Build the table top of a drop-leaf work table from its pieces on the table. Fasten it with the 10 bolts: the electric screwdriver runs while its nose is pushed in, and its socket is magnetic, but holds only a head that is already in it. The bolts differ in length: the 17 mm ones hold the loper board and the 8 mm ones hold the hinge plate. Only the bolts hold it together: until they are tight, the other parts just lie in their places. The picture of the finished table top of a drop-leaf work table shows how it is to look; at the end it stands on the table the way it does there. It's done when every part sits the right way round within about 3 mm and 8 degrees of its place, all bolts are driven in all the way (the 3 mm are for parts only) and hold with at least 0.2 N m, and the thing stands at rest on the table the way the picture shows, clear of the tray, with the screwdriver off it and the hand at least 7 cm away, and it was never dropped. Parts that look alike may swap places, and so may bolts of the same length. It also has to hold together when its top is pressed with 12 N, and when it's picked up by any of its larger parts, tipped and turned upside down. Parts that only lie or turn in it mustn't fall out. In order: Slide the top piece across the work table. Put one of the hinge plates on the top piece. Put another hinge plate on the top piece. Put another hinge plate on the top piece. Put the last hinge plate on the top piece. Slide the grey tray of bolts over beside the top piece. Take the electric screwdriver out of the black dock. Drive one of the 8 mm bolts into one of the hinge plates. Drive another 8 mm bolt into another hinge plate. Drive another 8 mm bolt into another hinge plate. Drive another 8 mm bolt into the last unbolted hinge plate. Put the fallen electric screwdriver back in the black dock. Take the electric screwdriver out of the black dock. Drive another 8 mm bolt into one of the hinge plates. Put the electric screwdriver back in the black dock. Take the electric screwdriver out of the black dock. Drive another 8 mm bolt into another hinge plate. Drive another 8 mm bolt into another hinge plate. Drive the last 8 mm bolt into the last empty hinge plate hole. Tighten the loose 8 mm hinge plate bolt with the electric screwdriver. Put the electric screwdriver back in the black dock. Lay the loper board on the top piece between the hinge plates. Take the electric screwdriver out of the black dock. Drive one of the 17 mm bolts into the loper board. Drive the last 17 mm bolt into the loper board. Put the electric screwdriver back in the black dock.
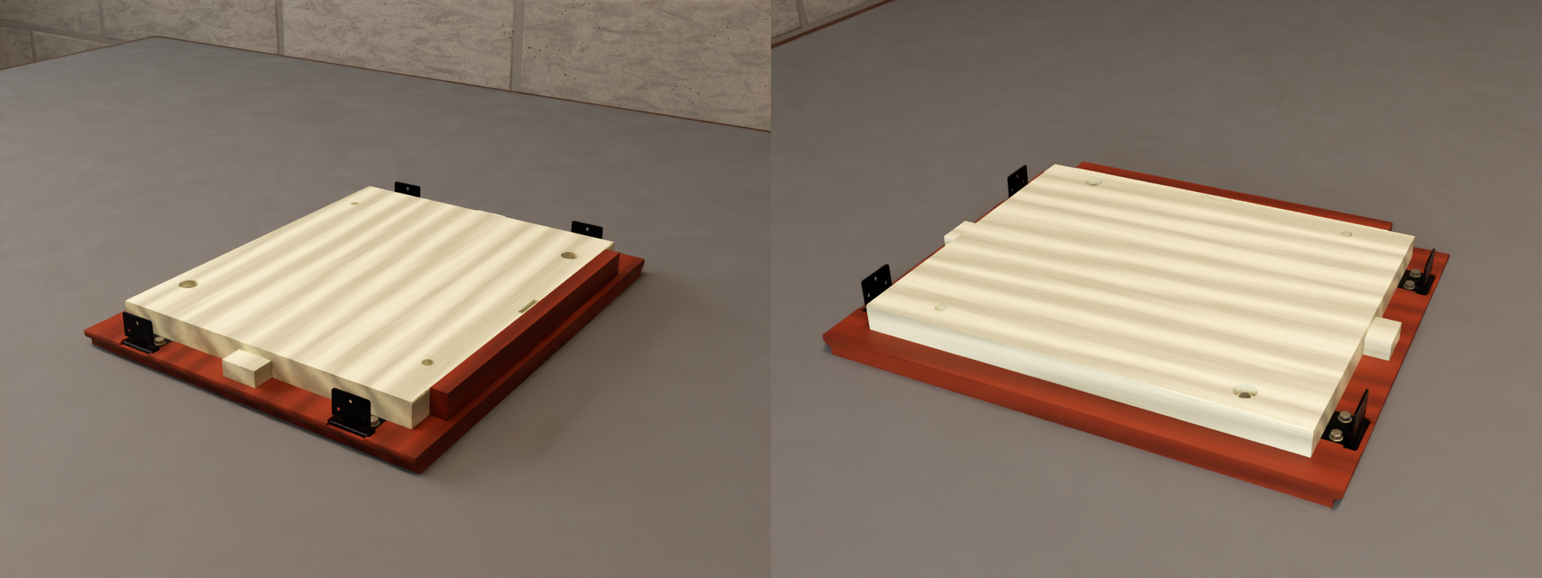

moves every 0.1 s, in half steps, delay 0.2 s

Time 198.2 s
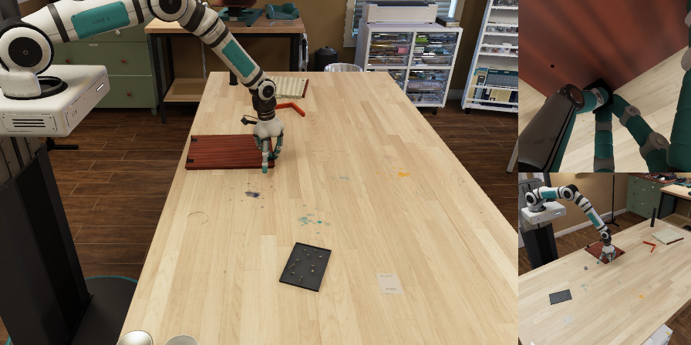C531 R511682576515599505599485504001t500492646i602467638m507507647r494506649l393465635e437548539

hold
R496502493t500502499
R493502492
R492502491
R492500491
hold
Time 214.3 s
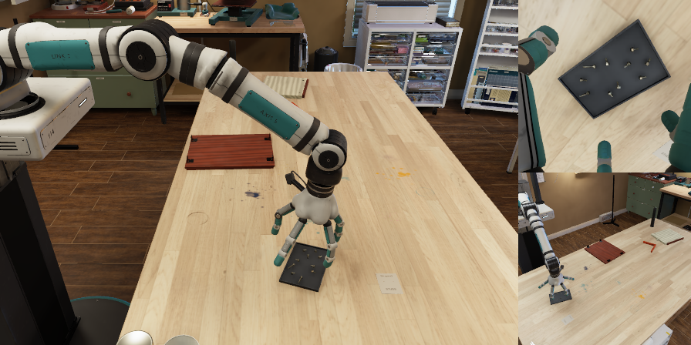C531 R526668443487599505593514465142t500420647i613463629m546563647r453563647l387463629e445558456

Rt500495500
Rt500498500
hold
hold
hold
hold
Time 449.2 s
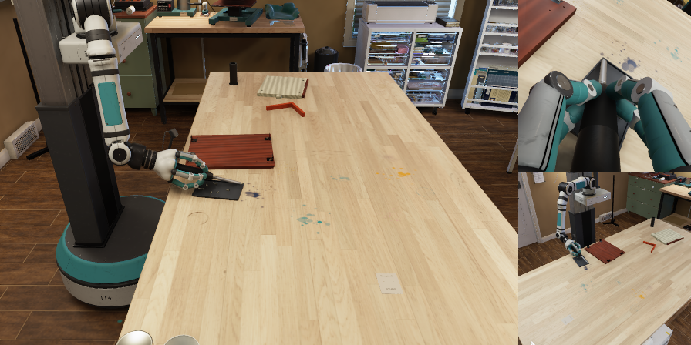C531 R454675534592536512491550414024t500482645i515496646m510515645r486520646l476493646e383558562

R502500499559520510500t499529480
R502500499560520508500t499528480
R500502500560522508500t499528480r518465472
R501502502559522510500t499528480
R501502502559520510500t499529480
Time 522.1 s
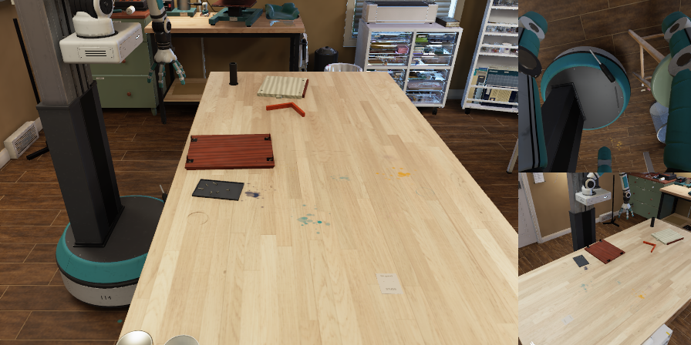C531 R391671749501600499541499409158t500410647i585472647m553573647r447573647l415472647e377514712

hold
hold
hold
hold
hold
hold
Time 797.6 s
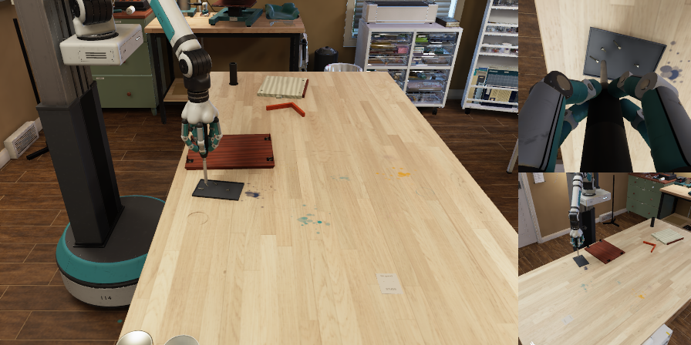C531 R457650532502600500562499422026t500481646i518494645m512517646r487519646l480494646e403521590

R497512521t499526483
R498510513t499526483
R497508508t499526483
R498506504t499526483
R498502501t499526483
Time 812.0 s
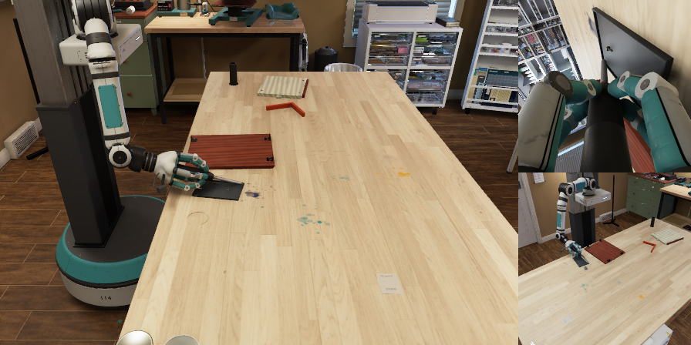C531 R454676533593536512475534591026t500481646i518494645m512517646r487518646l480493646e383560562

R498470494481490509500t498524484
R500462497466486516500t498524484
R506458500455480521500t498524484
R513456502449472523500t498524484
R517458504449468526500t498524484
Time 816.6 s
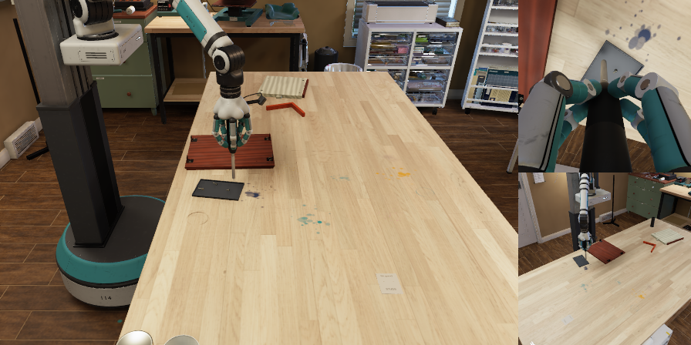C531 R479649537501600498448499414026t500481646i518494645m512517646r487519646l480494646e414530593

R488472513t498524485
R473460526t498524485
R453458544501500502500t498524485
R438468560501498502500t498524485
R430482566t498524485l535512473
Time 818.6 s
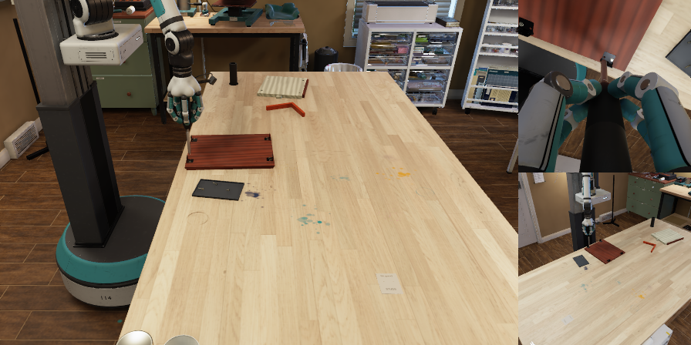C531 R439647576500600499450500413026t500481646i518494645m512517646r487519646l480494646e395499611

Rt498524485
Rt498524485
R498498501t498524485
Rt498524485
Rt498524485
Rt498524485
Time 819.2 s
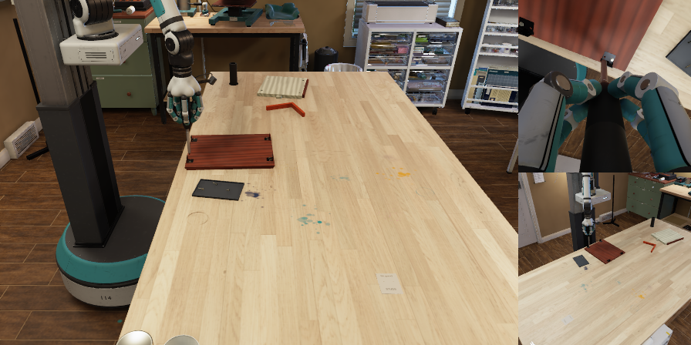C531 R439647576500600499450500414026t500481646i518494645m512517646r487519646l480494646e395499611

Rt498524485
Rt498524485
Rt498524485
Rt498524485
Rt498524485
Rt498524485
Rt498524485
Rt498524485
Rt498524485
Rt498524485
Rt498524485
Rt498524485
Rt498524485
Rt498524485
Rt498524485
R500498500t498524485
R500504500t498524485
R500508500t498524485
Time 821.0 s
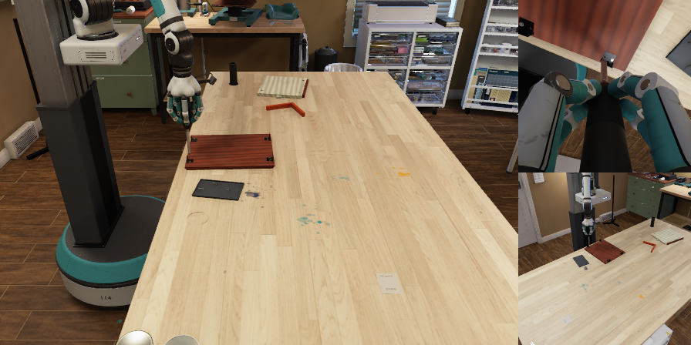C531 R439647576500600499450500414026t500481646i518494645m512517646r487519646l480494646e396499611

R500508500t498524485
R500506500t498524485
R497506500t498524485
R497506500t498524485
R498506501t498524485
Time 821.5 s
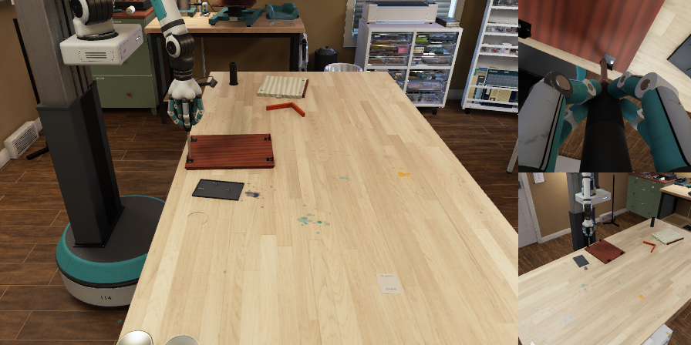C531 R440649576500600499450500414026t500481646i518494645m512517646r487519646l480494646e397500610

R498504501t498524485
R498502501t498524485
R497500500t498524485
R497500500t498524485r525471472
R498502501t498524485r525471471
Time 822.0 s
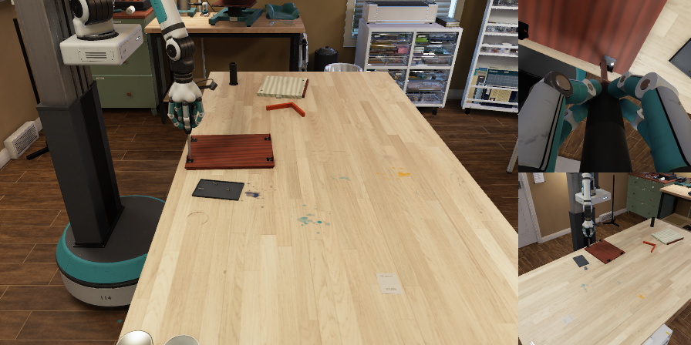C531 R440652576500600499450500414026t500481646i518494645m512517646r487519646l480494646e398502609

R498504501t498524485
Rt498524485r525471472
R497504500t498524485
R497496500t498524485
Rt497524485r525470471
Rt497524485
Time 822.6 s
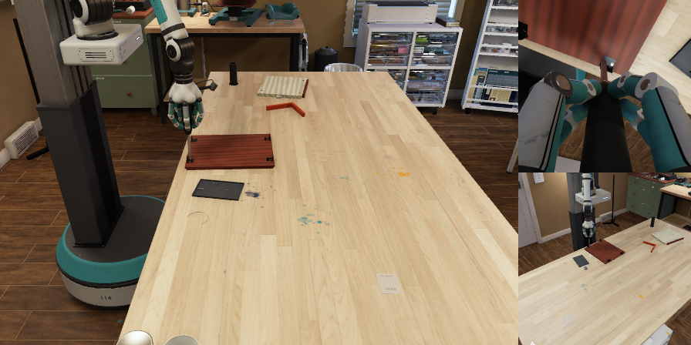C531 R440652576500600499450500414026t500481646i518494645m512517646r487519646l480494646e399502609

R498498501t497524485
Rt497524485
Rt497524485
Rt497524485r525471471
Rt497524485
Rt497523485
R497500500t497523485
R497500497t497523485
R496500495t497524485r525470471
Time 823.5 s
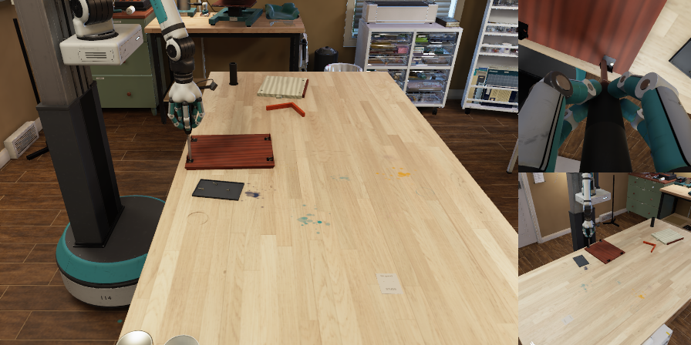C531 R440652576500600499450499414026t500481646i518494645m512517646r487519646l480494646e398502609

R497500497t497524486i470511477
R502498499t497524485
R503496503t497524485
R500496506t497524485r525471471
Rt497524485r525471472
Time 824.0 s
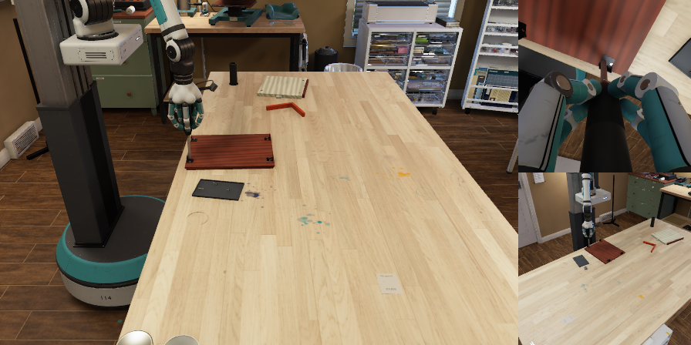C531 R440652575500600500450500414026t500481646i518494645m512517646r487519646l480494646e399502608

R494496502499500498500t497524485
Rt497524485r525471471
R496496498t497524485r525470470
R497498497t497524485
R500500500t497524485r525470471
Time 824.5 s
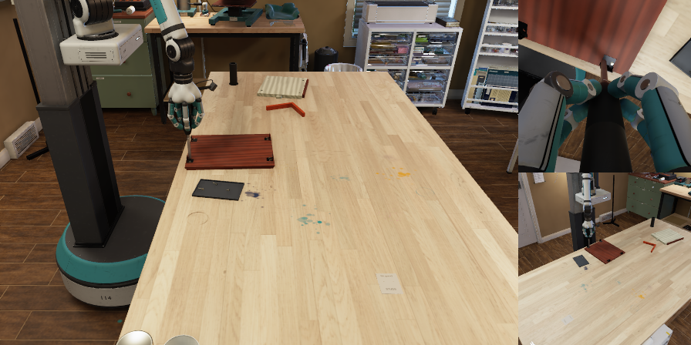C531 R439652576500600499450499413026t500481646i518494645m512517646r487519646l480494646e398502609

R501500502t497524485
R500502500t497524485
R499502498t497524485r525471471
R498496501t497524485l535513474
Rt497524485
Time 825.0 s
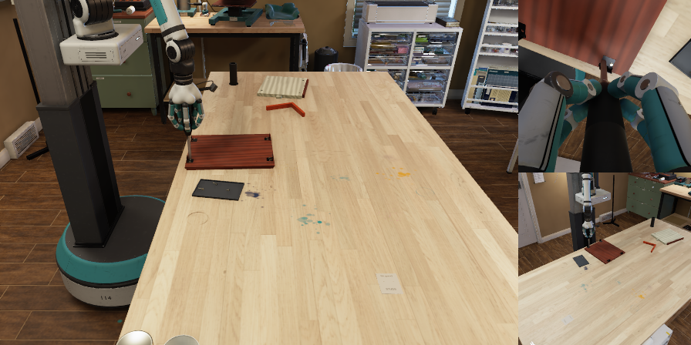C531 R440653575500600499450499414026t500481646i518494645m512517646r487519646l480494646e399502608

Rt497524485
Rt497524485
Rt497524485
Rt497524485
Rt497524485
Rt497524485l535512473
Rt497524485
R497500500t497524485
R497506500t498519489i475510483m478474476r521475479l530511480
R498508501t499508496i490504495m490489493r509490494l512504494
R498508501t500499500i500500501m500500501r500500501l500500501
Ri501500500m500501500r500501500l499500500
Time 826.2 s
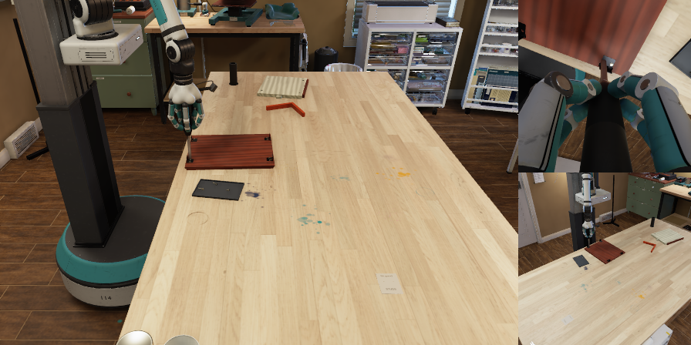C531 R439653575500600499450499414026t500481646i518494645m512517646r487519646l480494646e399503608

R497506500m500500499
Rt500503499i495502498m496494497r504495498l507502497
R497506500t500514493i481506489m486481488r513482489l522507488
Rt500523485i469510478m479472477r520472478l533511477
Rt500527482i465512472m477469471r523469472l537512471
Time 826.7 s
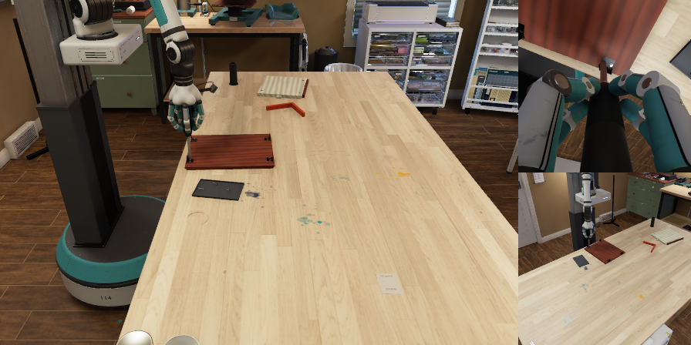C531 R440654575500600499450499414030t500479646i520493646m514519647r485520647l478493647e399503608

Rm477469472
Ri466511474r523470473
R497506500m477470472l536512472
hold
R496506501
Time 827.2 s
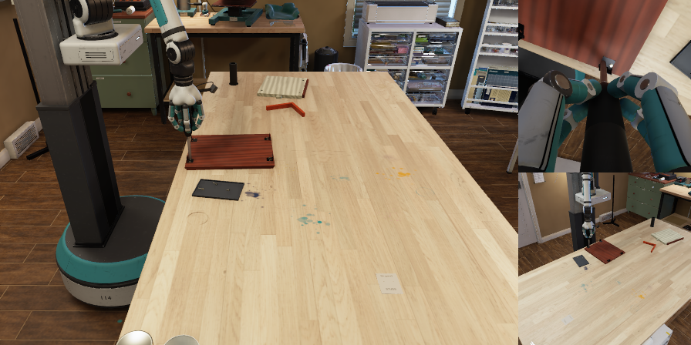C531 R440654575500600499450499414026t500481646i518494645m513517646r486518646l479493646e400503608

R498506501
hold
R498506501
R495506504
R494506502
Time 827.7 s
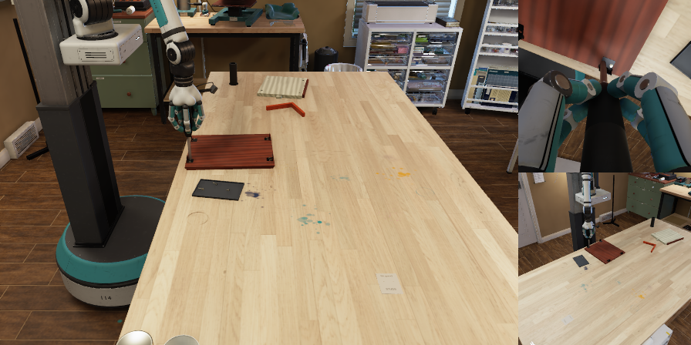C531 R440654575500600499450499414026t500481646i518494645m513517646r486518646l479493646e400503607

R494506500m476470472
R496510498
R499512498
R497518500
R497522503
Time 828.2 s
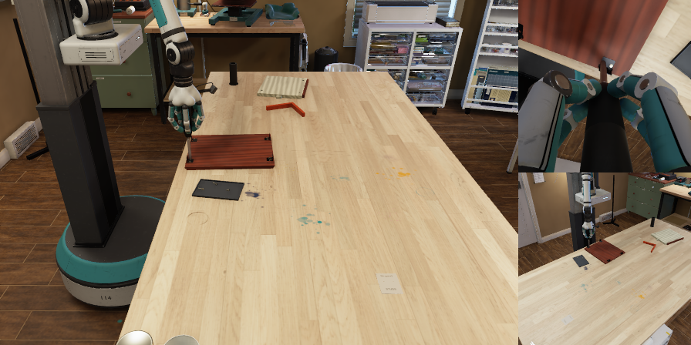C531 R439655575501600499450500413026t500481646i518494645m513517646r486518646l479493646e400504607

R497528503i466511473m477469472
R497532503
R496534501
hold
hold
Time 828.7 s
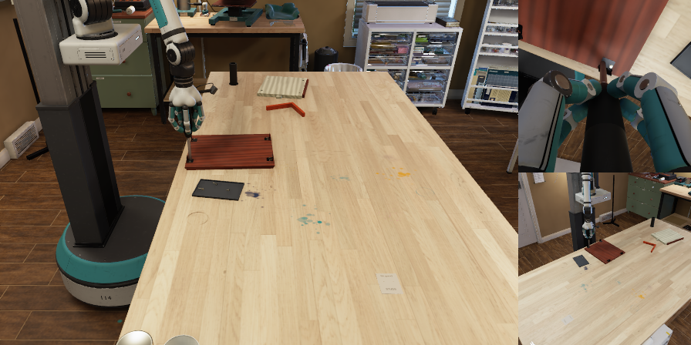C531 R440655575501600499450499414026t500481645i518494645m513517646r486518646l479493646e400504607

hold
hold
hold
R497530500
R497526503
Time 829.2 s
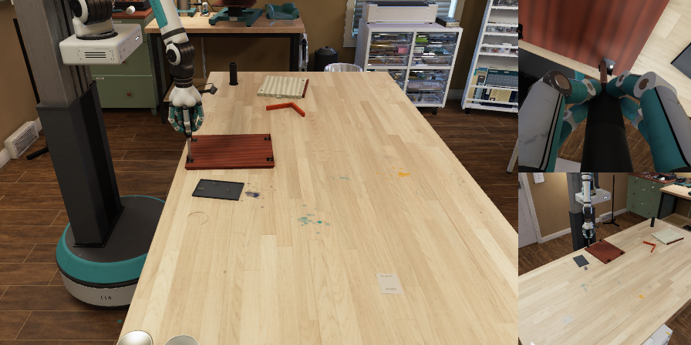C531 R440655575501600499450500413026t500481646i517492645m514515646r488519646l479495646e400504607

hold
hold
hold
R497526500
hold
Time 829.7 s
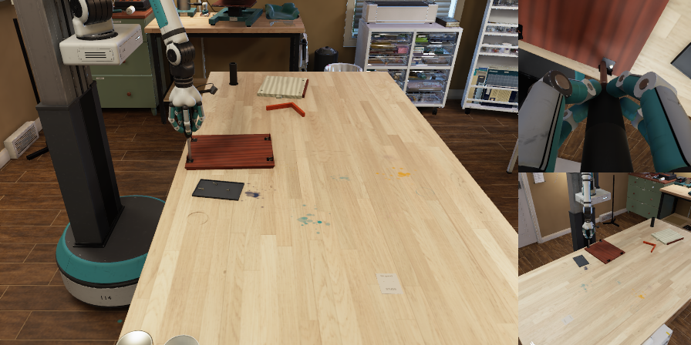C531 R440655575500600499450499413026t500481646i518493645m514516646r487519646l479494646e400504607

hold
R496516501
R497500503
R507494502499500508500
R521496503500500518500
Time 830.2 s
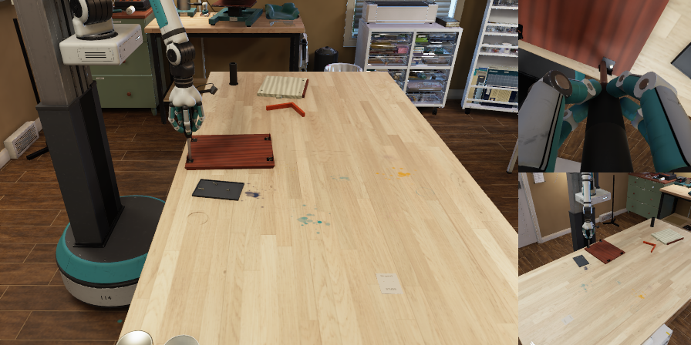C531 R440655575500600499450499413026t500481646i518493645m514516646r487519646l479494646e400504607

R534504502498500528500
R540506503498500534500i466512473m476470471r521469473l536510472
R541510501498500534500
R538512501498500534500
R533512501498500528500
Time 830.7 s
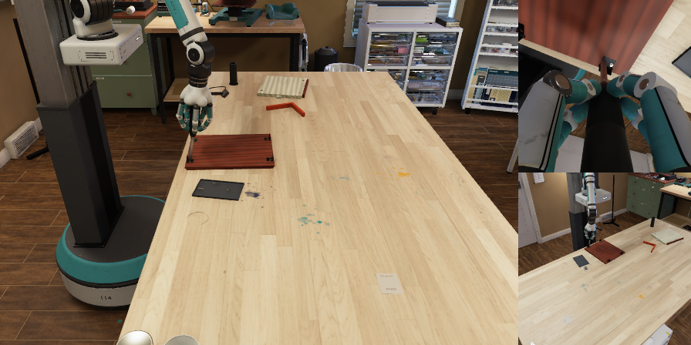C531 R446654576481598499451489413026t500481646i518493645m514516646r487519646l480494646e408510609

R524510500498500523500l536511472
R514504501499500514500
R506496500
R503488500
R503480500
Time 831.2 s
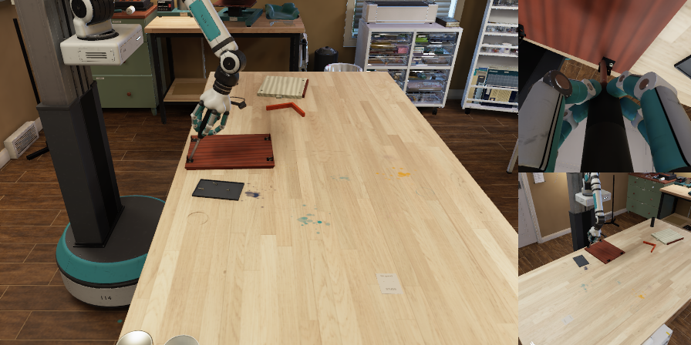C531 R453657576458591498455477414026t500481646i518493645m514516646r487519646l480494646e420523609

R501484502
hold
R500496500
R500496500r522470473
hold
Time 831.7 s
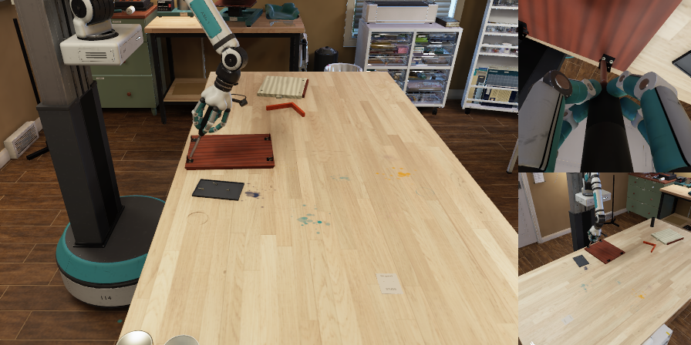C531 R454654576458591497455477414026t500481646i518493645m514516646r487519646l480494646e420522610

hold
hold
hold
hold
hold
Rl536512472
hold
hold
hold
hold
hold
hold
hold
hold
hold
hold
hold
hold
hold
hold
hold
hold
hold
hold
hold
hold
Rt500525483i466512472
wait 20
R499494498
R502480493504494499500
R508466485509484498500
R513462478513468497500
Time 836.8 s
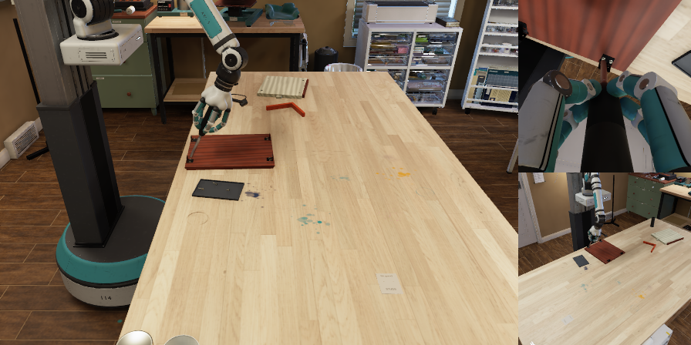C531 R454654576458591497455477414026t500481646i518493645m514516646r487519646l480494646e420522610

R514462477520452496500
R515468474524444495500
R513478475524440495500
R509486476524438495500
R509488476524438495500
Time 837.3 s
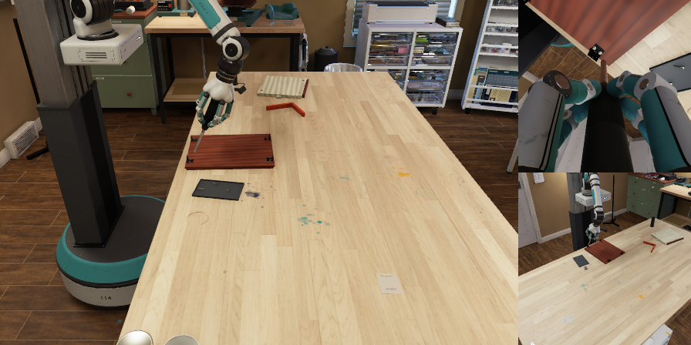C531 R457646570461592498481490402026t500481646i518493645m514516646r487519646l480494646e416519609

R508490479523438493500
R507492481522438494500
R507492481522438494500l536511472
R507494481520438493500
R507494481519438494500
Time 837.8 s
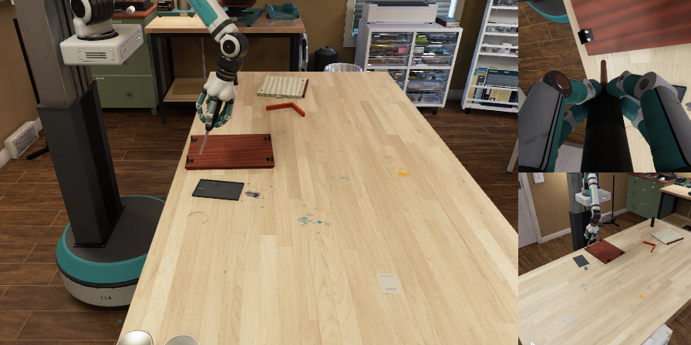C531 R461643563468595498544513411026t500481646i518493645m514516646r487519646l480494646e415518606

R506492479519438494500
R506494479518436493500
R506494479516436494500i465512472l536511473
R507494481516436494500
R506494479516436494500
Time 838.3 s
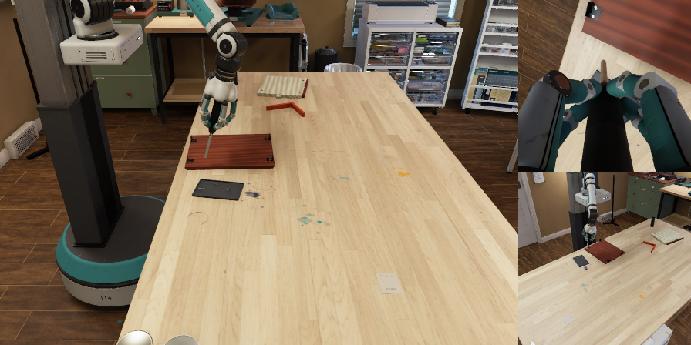C531 R463643558474597499586522454026t500481646i518493645m514516646r487519646l480494646e413519604

R506494476515436492500
R507492478513436494500
R506492479513436494500
R506494479512436492500
R506494476510434494500
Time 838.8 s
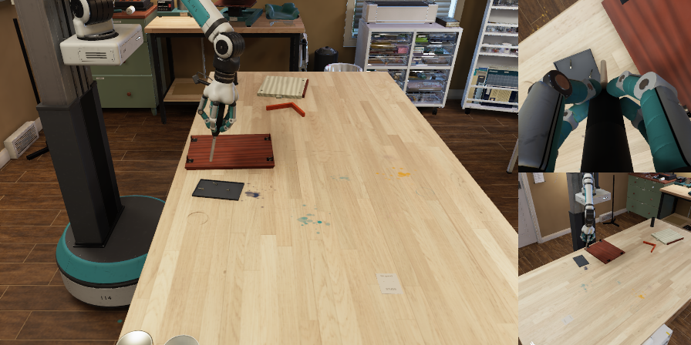C531 R466642551480598499597520515026t500481646i518493645m514516646r487519646l480494646e412520601

R507494478510434494500
R507494478509436492500
R507496478508436493500
R507496478508434493500
R507496478508434493500
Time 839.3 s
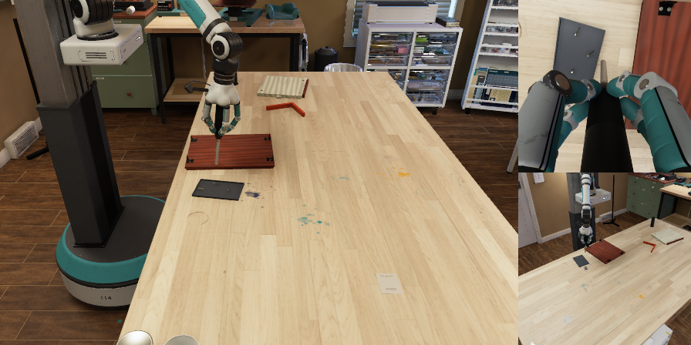C531 R468642546486599500575511566026t500481646i518493645m514516646r487519646l480494646e411521598

R507496478506434492500
R509498476505434493500
R509500476505434493500
R510502475503436492500t500525484
R512508474502442493500
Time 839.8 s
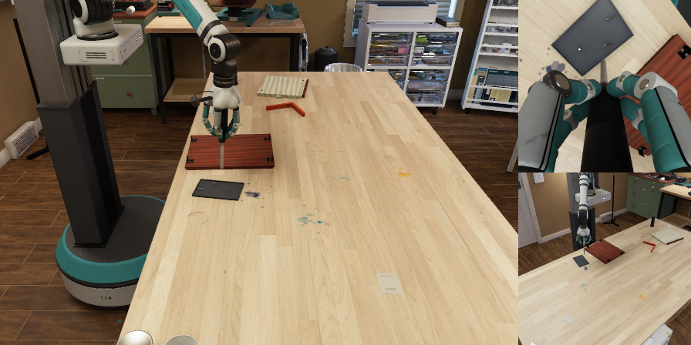C531 R471642538493600500517501599026t500481646i518493645m514516646r487519646l480494646e411524595

R515516474500450494500
R513522481500470497500
R508526488
R503522495
R499512498499500498500
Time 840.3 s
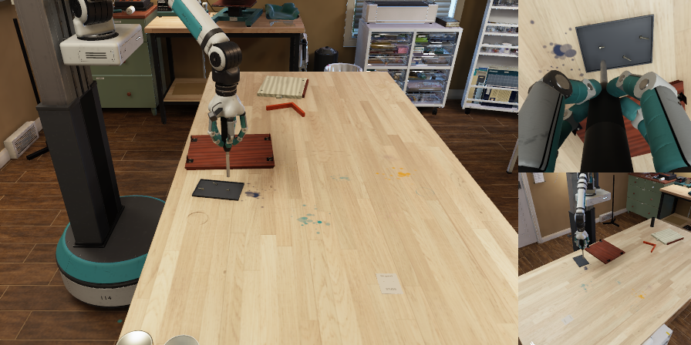C531 R475646532497600500470499595026t500481646i518493645m514516646r487519646l480494646e412531591

R497502503
hold
hold
R498496501
hold
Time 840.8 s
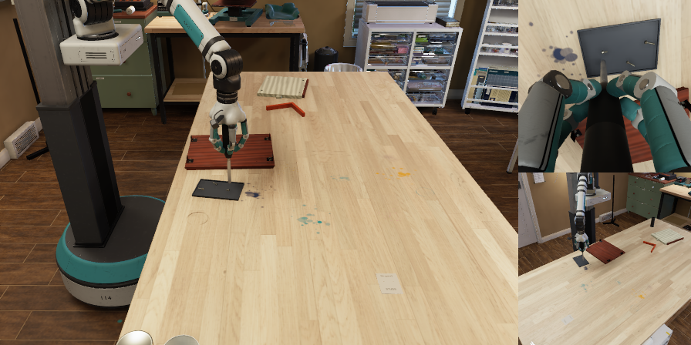C531 R476650531498600500469499595026t500481646i518493645m514516646r487519646l480494646e413534590

Rr522470474
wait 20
R497498500
R495504488
R493510482
R494514487
R496512495
R498508501
